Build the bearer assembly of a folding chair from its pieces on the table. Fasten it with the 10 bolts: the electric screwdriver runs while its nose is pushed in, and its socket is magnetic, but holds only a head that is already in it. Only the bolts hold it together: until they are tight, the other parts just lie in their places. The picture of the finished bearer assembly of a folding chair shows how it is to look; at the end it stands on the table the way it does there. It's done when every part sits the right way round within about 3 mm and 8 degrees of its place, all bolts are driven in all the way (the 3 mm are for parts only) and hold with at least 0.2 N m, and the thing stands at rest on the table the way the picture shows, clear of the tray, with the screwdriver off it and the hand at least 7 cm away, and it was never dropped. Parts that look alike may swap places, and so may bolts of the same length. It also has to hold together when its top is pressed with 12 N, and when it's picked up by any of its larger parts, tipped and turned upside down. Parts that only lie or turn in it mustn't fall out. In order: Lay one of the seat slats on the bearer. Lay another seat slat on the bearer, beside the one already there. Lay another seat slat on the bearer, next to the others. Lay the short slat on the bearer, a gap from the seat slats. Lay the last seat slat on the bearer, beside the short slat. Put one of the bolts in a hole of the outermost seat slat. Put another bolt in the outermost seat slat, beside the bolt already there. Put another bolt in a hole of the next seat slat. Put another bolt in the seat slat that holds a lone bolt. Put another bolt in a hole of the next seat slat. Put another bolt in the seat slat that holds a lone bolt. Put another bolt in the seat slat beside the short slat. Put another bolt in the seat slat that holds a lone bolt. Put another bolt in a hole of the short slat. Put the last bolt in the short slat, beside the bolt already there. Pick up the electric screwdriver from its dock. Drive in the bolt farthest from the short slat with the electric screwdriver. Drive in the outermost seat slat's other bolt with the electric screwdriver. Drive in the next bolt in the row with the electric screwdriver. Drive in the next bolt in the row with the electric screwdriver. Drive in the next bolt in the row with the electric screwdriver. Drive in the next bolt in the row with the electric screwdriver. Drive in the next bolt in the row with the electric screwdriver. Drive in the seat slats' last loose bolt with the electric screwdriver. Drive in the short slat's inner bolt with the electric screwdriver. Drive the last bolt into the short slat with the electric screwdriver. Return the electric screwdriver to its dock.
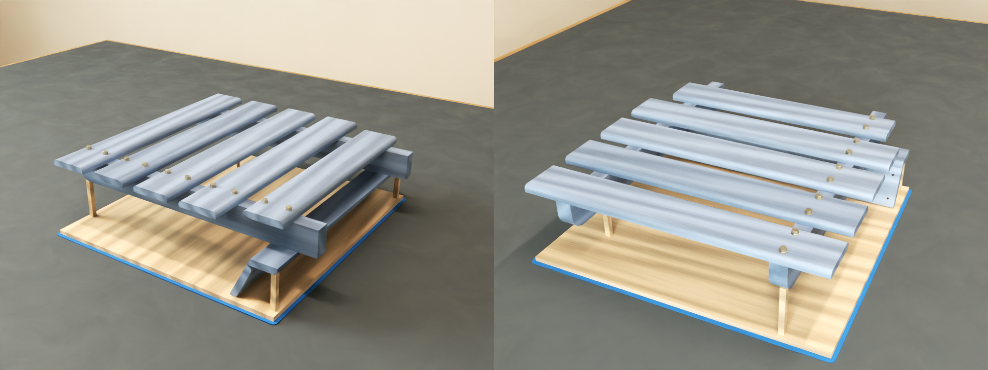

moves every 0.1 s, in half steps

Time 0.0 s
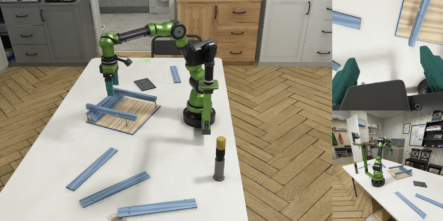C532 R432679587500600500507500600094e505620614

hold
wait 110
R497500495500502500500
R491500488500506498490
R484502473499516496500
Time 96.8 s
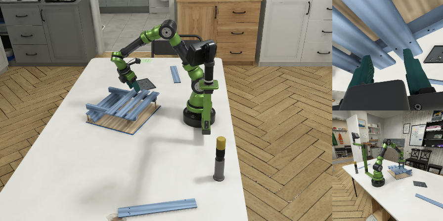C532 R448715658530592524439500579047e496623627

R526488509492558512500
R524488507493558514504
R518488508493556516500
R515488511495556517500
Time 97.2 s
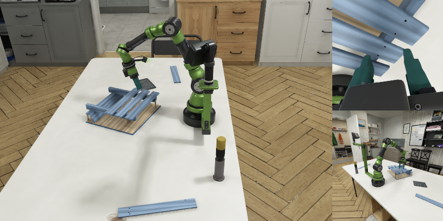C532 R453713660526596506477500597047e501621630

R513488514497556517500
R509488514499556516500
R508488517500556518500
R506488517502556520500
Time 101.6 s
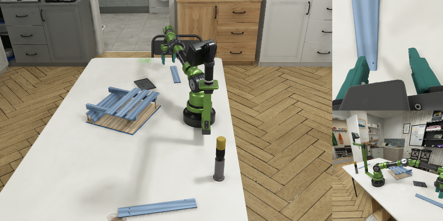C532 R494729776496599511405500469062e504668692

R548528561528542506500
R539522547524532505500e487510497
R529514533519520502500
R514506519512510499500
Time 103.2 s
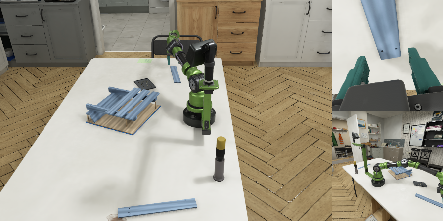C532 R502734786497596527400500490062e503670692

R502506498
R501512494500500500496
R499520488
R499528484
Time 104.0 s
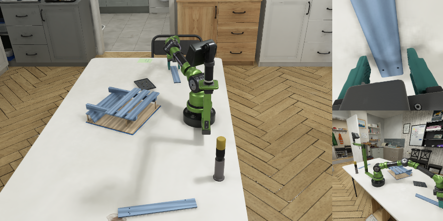C532 R502743782497596527400500490058e499670690

R500512498
hold
hold
R500500500500502500460
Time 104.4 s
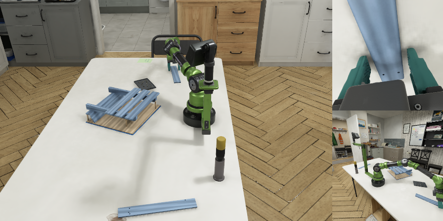C532 R502744781497596527400500490058e499670690

R500500500500502500460
R500500500500500500460
hold
R500500500500500500460
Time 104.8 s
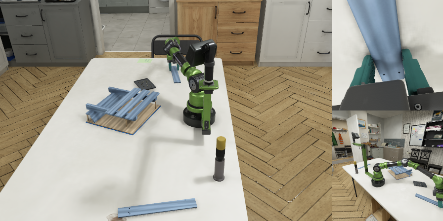C532 R502744781498596527400500491044e499670690

R500500500500500500490
R500500500500500500490
R500500500500500500490
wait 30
R500494500
R497488496500496500500
R490476492500486500500
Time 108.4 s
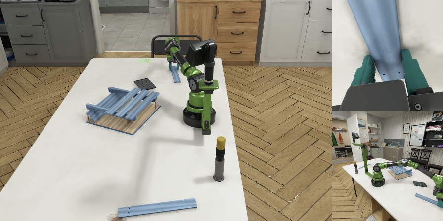C532 R502743781497596527401500490043e499669690

R483468487500476500500
R475466481500464500500
R470468474498454500500e497466484
R465472471498446500500
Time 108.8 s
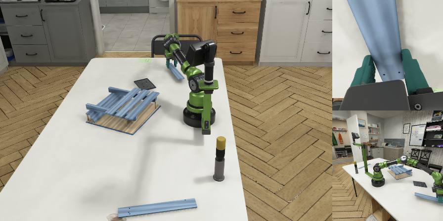C532 R497736777490596526406500465043e498662687

R461476469500442500500
R458478468500442500500
R458478466498442500500
R458480466498442500500
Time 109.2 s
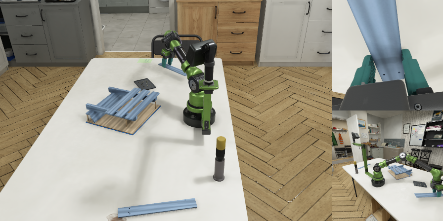C532 R488731770480596519430500429043e499655684

R458482466500440500500
R460484464500440500500
R464484463500442498500
R464484463500442500500
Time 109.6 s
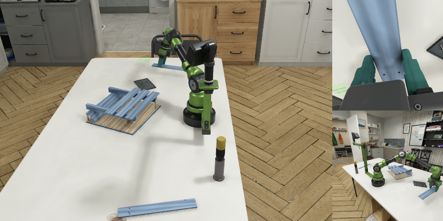C532 R480728762474596509468501405043e500652682

R462486463498442500500
R463486461498442500500
R465486458500440500500
R465486458500440500500
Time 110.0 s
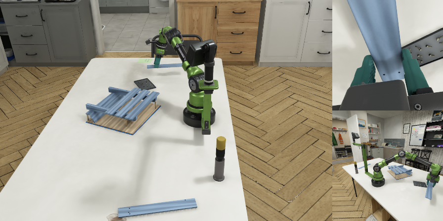C532 R472724754473596497511500401043e501650681

R463488461500442500500
R463488461500442500500
R465488460500442500500
R467490460498442498500
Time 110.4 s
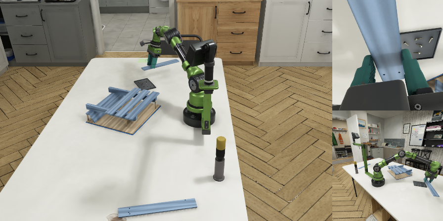C532 R464722745476596486553501415043e499650680

R467490460498442498500
R467490460500440500500
R469488460500440500500
R469490458500442500500
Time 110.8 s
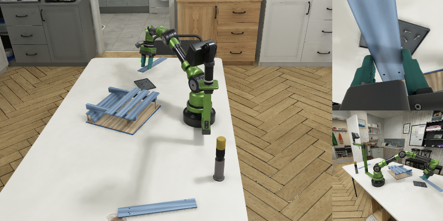C532 R457719736485596477584500446043e496651679

R469492458500442500500
R471490459500442500500
R471492459500442500500
R471492461500442500500
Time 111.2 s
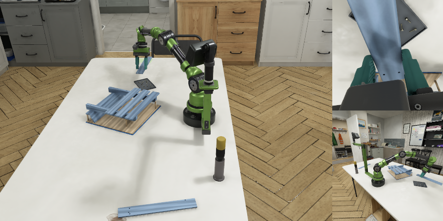C532 R451718727496596473599500487043e492651677

R474492463500440500500
R473494461500442498500
R473496459500442498500
R473494459500442500500
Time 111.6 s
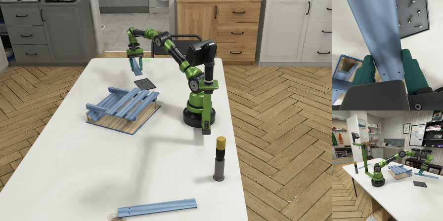C532 R445716719509596474595500531043e488652673

R475492458500442500500
R475492458500442500500
R473494459498440500500
R473496461500440500500
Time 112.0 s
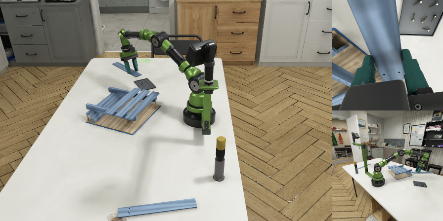C532 R439715710519596480573500569043e484650667

R473494461500442500500
R473494461500442500500
R473496459500442500500
R473498459500442500500
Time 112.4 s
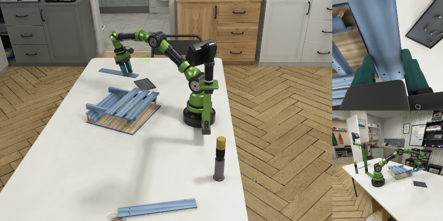C532 R433714701526596490536500593043e481648661

R473496459500442500500
R473496461500442500500
R473496461500442500500
R473498459500442500500
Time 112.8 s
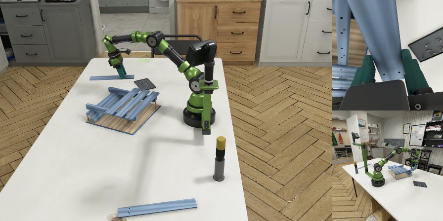C532 R428713692527596502493500600043e479645655

R472498457500442500500
R472500457500442500500
R472502457500442500500
R472504457500442500500
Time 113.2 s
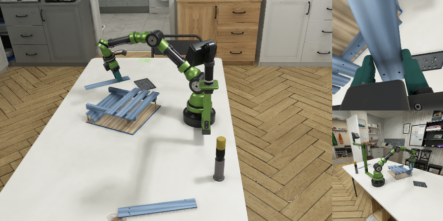C532 R423713684525596512456500590043e479641649

R472506457500442500500
R475510460500444500500
R475516460498446502500
R478520466498456502500
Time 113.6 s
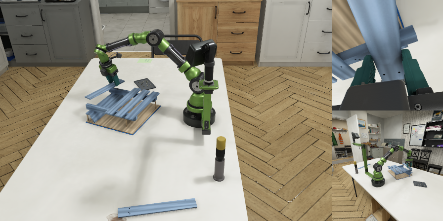C532 R417715675518596522422500563043e480639645

R482524473500468500500
R488524482500480500500
R494520491
R500512498500498500500
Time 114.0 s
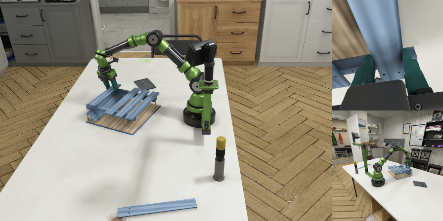C532 R413721670512596525410500544043e479639644

R500506500
R500502502
hold
hold
R500500500
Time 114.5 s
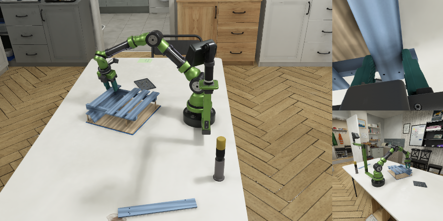C532 R414722670512596525410500544043e479640644

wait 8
R500502500
R500504500
R502506500
R502506500
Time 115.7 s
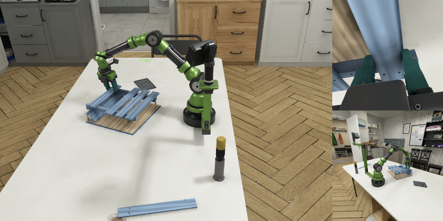C532 R414722670512596525410500544043e479640644

R500506500
R500506500
R500504500e502502510
hold
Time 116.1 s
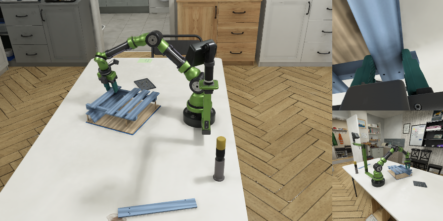C532 R414723670512596525410500544043e479640645

hold
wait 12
R500502500500500500514
R500502500500500500504
hold
